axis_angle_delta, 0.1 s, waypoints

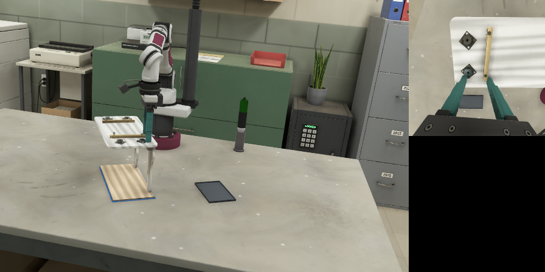R 489 85 204, 0 -1 -100, -90 -44 1, 47. Camera 1778 473 669, -94 -15 -32, -19 98 9

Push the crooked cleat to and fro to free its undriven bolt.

position: 0.0 0.0 0.0; rotation: 0.50 0.09 0.86 0.2; gripper: 4.2
